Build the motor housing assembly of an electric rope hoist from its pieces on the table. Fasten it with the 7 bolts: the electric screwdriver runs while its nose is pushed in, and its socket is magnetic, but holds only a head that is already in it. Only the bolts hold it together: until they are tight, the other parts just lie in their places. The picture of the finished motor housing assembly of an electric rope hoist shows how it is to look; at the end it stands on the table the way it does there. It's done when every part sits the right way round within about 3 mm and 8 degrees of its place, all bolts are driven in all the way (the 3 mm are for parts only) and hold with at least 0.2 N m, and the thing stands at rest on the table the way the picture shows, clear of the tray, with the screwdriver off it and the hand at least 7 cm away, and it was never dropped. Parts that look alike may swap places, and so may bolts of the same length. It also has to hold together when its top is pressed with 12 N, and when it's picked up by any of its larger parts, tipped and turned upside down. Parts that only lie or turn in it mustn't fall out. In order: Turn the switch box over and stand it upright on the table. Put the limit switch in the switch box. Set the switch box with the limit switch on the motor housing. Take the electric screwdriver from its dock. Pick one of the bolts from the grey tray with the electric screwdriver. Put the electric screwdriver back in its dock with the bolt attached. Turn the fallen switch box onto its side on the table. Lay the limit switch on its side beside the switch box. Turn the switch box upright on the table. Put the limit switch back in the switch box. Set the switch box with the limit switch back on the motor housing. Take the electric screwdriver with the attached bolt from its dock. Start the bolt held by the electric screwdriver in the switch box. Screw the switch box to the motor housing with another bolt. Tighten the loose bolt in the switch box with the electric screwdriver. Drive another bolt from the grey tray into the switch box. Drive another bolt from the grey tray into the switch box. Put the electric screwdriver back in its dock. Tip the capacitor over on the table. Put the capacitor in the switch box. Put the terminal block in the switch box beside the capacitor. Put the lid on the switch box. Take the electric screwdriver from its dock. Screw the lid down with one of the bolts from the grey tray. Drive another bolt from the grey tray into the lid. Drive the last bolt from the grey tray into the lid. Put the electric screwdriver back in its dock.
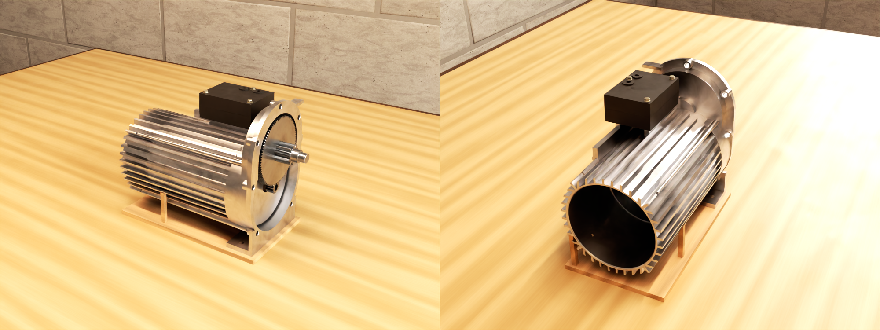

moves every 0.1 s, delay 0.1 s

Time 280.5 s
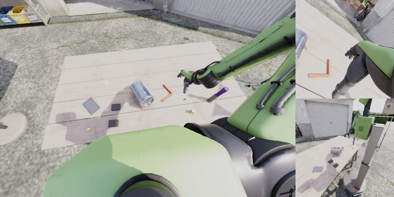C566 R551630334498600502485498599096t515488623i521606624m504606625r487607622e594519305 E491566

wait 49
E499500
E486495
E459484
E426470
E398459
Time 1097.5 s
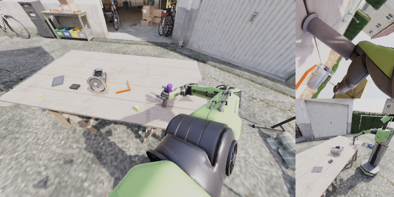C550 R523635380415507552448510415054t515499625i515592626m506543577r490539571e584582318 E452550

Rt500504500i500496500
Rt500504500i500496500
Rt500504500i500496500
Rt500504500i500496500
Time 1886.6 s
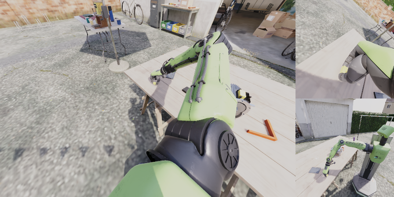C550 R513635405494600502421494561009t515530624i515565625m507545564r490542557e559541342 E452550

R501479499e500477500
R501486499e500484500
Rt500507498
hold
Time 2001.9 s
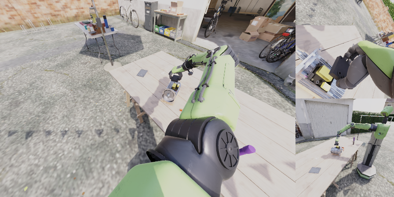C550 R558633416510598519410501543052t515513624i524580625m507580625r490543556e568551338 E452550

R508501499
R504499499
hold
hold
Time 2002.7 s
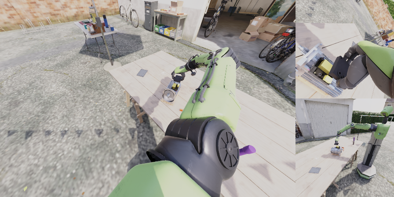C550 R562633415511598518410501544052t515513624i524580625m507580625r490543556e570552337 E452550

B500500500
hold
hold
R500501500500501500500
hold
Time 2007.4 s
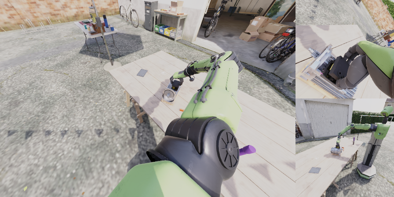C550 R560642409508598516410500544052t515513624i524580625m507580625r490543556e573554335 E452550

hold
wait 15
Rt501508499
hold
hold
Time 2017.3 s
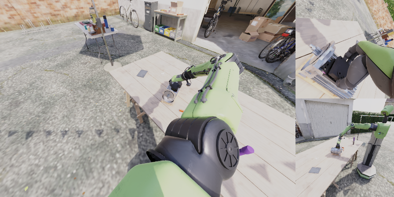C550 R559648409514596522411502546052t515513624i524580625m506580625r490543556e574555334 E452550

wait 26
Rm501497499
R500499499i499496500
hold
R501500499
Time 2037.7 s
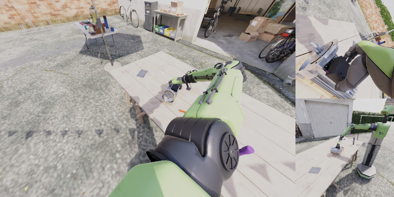C550 R559652409511595531412495546070t514504624i523589625m506589626r490541564e578560330 E452550

Rr500500501
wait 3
R500498500
R500495500498499501500
R500491500496498502500
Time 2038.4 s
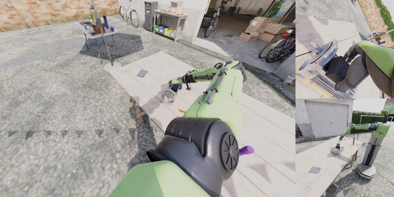C550 R559651409511595530411495546070t514504624i523589625m506589626r490540566e578560330 E452550

R500488501495497502500
R501485502495497503500
R503483503496497503500
R505480507498498502500
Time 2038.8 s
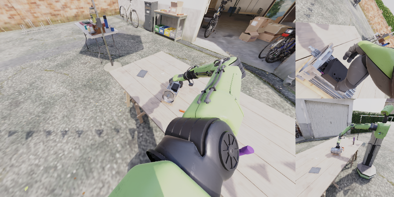C550 R560646409506597524410495543070t514504624i523589625m506589626r490540566e576558332 E452550

R506476511499499501500
R504481509
R501492503
hold
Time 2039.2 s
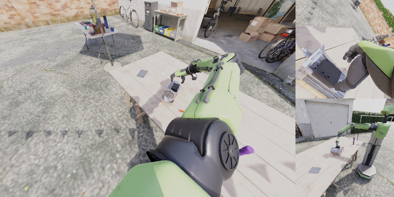C550 R562637413504597523409494541070t514504624i523589625m506589626r490540566e574555334 E452550

hold
R500500500
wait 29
R500496499
R500489499e500490500
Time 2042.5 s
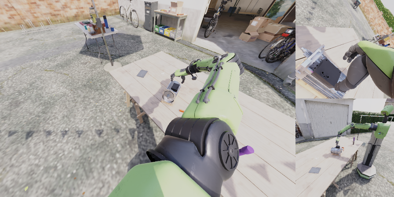C550 R561637413504597523409494542070t514504624i523589625m506589626r490540566e574555334 E452550

R500481499e500482500
R499476499e500477500
R499473499e500474500
R500475499e500475500
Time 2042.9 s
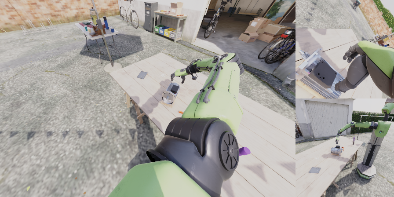C550 R561637413504597522409494541070t514504624i523589625m506589626r490540566e574555334 E452550

R500480499e501478499
R500487499
hold
hold
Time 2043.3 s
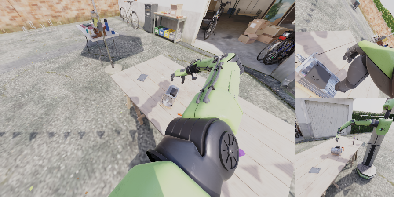C550 R562638413504597523409494542070t514504624i523589625m506589626r490540566e574555334 E452550

hold
hold
hold
hold
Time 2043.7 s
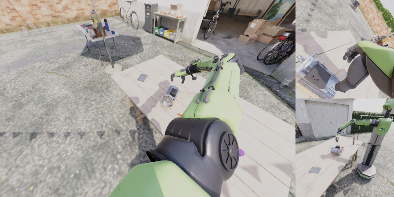C550 R562638413504597523409494542070t514504624i523589625m506589626r490540566e574555334 E452550

Rt501499500i500502500
Rt501495500i500507500m500504500r500498510
Rt500489500i499512500m499510500r499507535
Rt500486499i498512499m498515500r497533552
Rt500489498m498513499r498560541
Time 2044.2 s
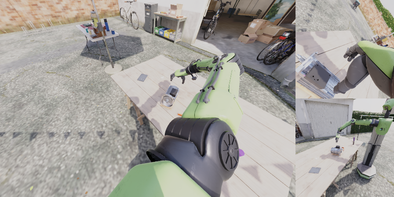C550 R562638413504597523409494542087t515496625i523600626m506596626r489541593e574555334 E452550

Ri499504499r499552518
Rr500526502
Rr500513498
Rr500509499
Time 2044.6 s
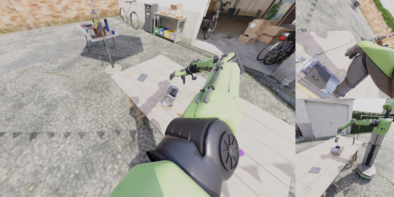C550 R562638413504597523409494542096t515488623i521606624m504606625r488599623e574555334 E452550

hold
R500501498500498500500
R499503494501494500500
R499505490501490500500
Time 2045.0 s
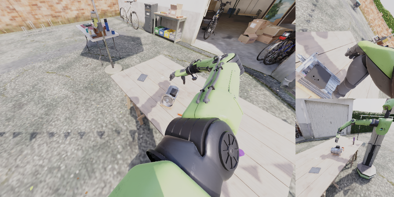C550 R562638412504597523408494539096t515488623i521606624m504607625r488607622e574555334 E452550

R499507486502487499500
R499508484502484499500
R498508483503484500500
R497508483504484501500
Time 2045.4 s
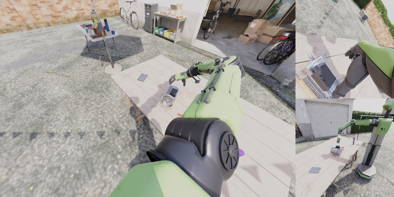C550 R561641406499596527402494519096t515487623i521606624m504607625r488607622e576557332 E452550

R497507483504484501500
R497506484504484502500
R496505484504484502500
R496505484505484502500
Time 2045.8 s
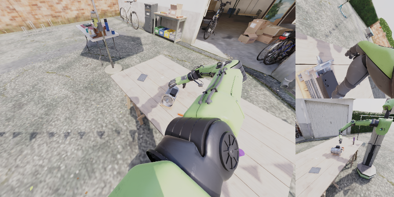C550 R560644399490594532401491494096t515487623i521606624m504607625r488607622e578560330 E452550

R496504483506485503500
R496504483506485504500
R495504483506485504500
R495504484507486504500
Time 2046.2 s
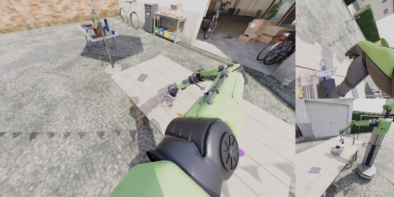C550 R558646392477590536405488470096t515487623i521606624m504607625r488607622e580562328 E452550

R495502484507486505500
R495502484507486506500
R495501485508487506500
R496500485508488506500
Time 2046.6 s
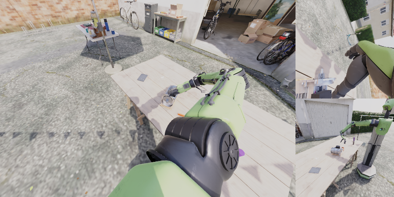C550 R555647386462583540415486449096t515487623i521606624m504607625r488607622e582565326 E452550

R495499484508487507500
R495500485509488507500
R495499485509488507500
R495498485509488508500
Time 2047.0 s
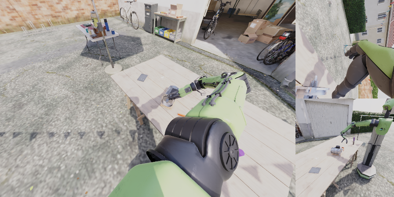C550 R553647379446573542428486432096t515487623i521606624m504607625r488607622e584568323 E452550

R495497485509489508500
R495497485509489508500
R496496485510490509500
R496496485510490509500
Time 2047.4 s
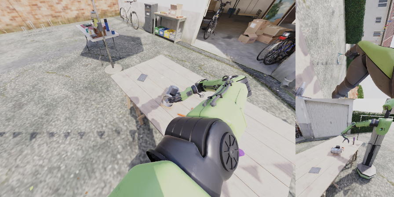C550 R550646373431559541442489419096t515487623i521606624m504607625r488607622e585570321 E452550

R496495485510491509500
R496494486510491510500
R497494486510492510500
R497494485510492510500
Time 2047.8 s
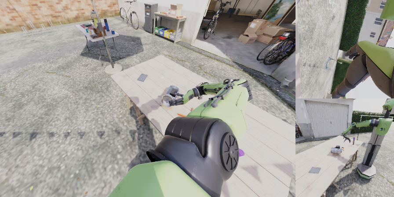C550 R548643367418541539455495411096t515487623i521606624m504607625r488607622e586573319 E452550

R497493486510493510500
R498493486511493511500
R498493486511494511500
R498493487510495510500
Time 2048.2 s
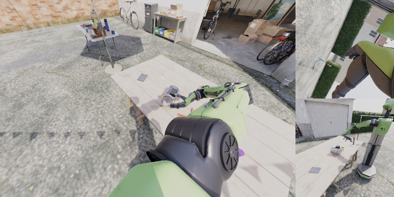C550 R546639361409521535465503406096t515487623i521606624m504607625r488607622e588575316 E452550

R498494489508496509500
R499496493505497506500
R499498497
hold
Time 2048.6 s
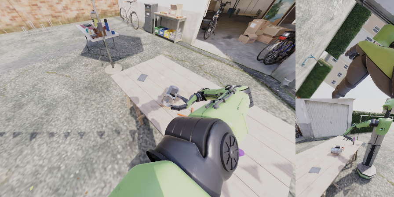C550 R546637357405507532469509405096t515487623i521606624m504607625r488607622e588577315 E452550

hold
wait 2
R502500500 B497500494
R508501499500501500500 B490500483
R518502496500503501500 B482500469
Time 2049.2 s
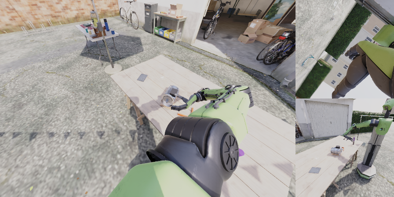C550 R546637357405507531469509405096t515487623i521606624m504607625r488607622e589577314 E452550

R527503492500504501500 B475501456
R530502490500504501500 B470502445
R528502491500504501500 B465502438
R520502493501504501500 B461502433
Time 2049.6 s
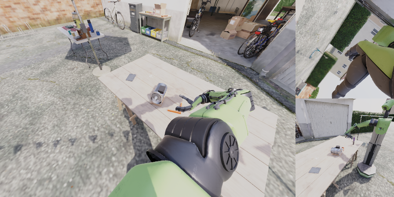C550 R555638355407507536464509407096t515487623i521606624m504607625r488607622e590580311 E452550

R514501495501503500500 B459503428
R512500495500502500500 B458503426
R508500496 B458503428
R501499499 B460503431
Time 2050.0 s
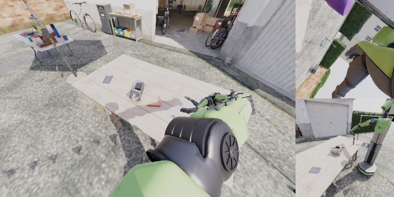C550 R563638353409506541460509409096t515487623i521606624m504607625r488607622e590582309 E452550

R495499501 B464502437
R488499504500498500500 B469502446
R482499506500497500500 B474502454
R479499506500496500500 B480501466
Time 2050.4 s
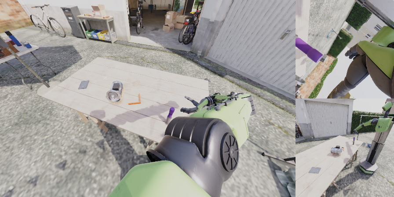C550 R561638354409506540461509409096t515487623i521606624m504607625r488607622e589582310 E452550

R476498507500496499500 B488501481
R471497508500496499500 B495501492
R471497507500496499500
R478498505500496499500
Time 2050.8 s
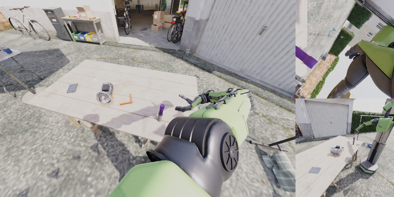C550 R551637356406506535466509406096t515487623i521606624m504607625r488607622e588579313 E452550

R489498502
hold
R500500499
hold
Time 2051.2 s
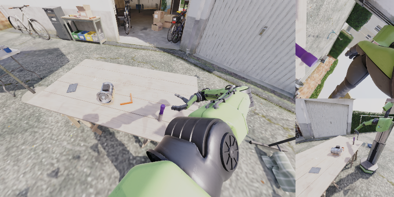C550 R546637357405507532469510405096t515487623i521606624m504607625r488607622e589577314 E452550

R498500501
hold
hold
B500500500
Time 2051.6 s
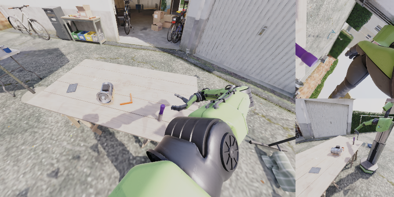C550 R546637357405507532469510405096t515487623i521606624m504607625r488607622e589577314 E452550

R500501500
R499507500e500507500
R499515500e500515500
R500522500e500522500
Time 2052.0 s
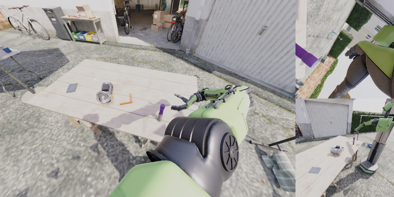C550 R546637357405507531469510405096t515487623i521606624m504607625r488607622e588577315 E452550

R501527500e500527500
R501530500e500530500
R500530501e499532501
R500527501e499531502
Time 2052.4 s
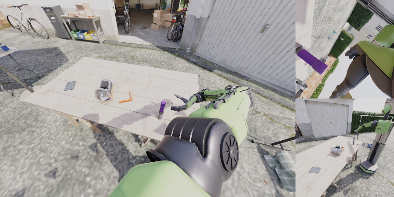C550 R546638356406507533468510406096t515487623i521606624m504607625r488607622e589578314 E452550

R500521501e498526504
R501514502e498519504
hold
hold
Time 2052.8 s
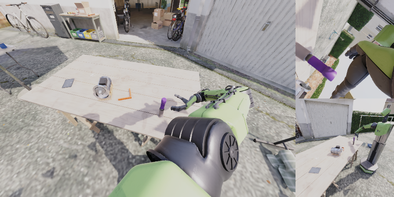C550 R546637357405507532469510405096t515487623i521606624m504607625r488607622e589577314 E452550

R499499499
R499500498
hold
R500501500
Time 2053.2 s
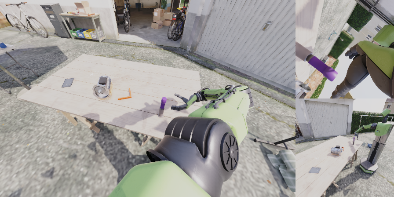C550 R546637357405507532469510405096t515487623i521606624m504607625r488607622e588577315 E452550

R500504500
R500510500e500511500
R500518500e500518500
R500524501e500524500
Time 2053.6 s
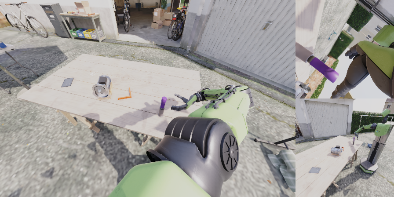C550 R546637357405507531469510405096t515487623i521606624m504607625r488607622e588577315 E452550

R500528501e500529500
R500530500e500531500
R500529500e499531501
R500525501e499529503
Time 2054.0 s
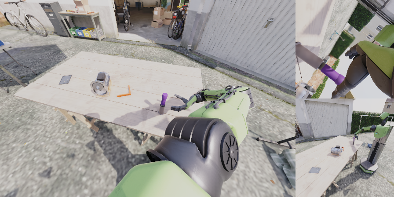C550 R546638357406507533468510406096t515487623i521606624m504607625r488607622e589578314 E452550

R500519502e498524504
R501511502e498516504
hold
hold
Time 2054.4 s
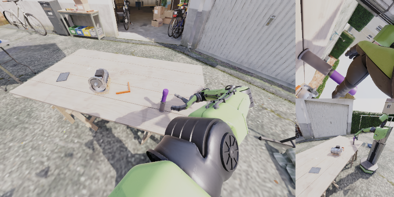C550 R546637357405507532469510405096t515487623i521606624m504607625r488607622e588577314 E452550

hold
hold
hold
hold
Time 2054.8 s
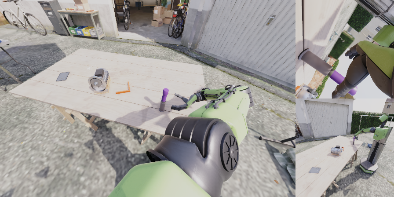C550 R546636357405507531469510405096t515487623i521606624m504607625r488607622e588577315 E452550

hold
R499500499
hold
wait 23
R497499502
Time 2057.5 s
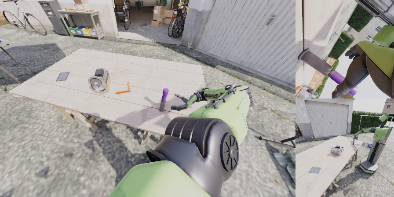C550 R546637357405507531469510405096t515487623i521606624m504607625r488607622e588577315 E452550

R488499507500501500500
R481499510500502500500
R481500508
R483501506500502500500
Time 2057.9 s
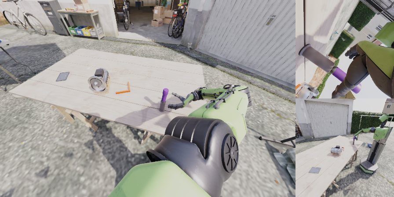C550 R540636360406507533468509406096t515487623i521606624m504607625r488607622e588578315 E452550

R484501506500502500500
R484500505500502500500
R484500506500502500500
R484501506500503499500
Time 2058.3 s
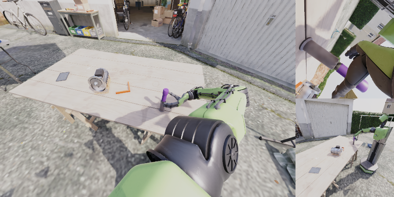C550 R533637363407506535466509407096t515487623i521606624m504607625r488607622e587578316 E452550

R485501506500503499500
R488500505500502500500
R493500503
hold
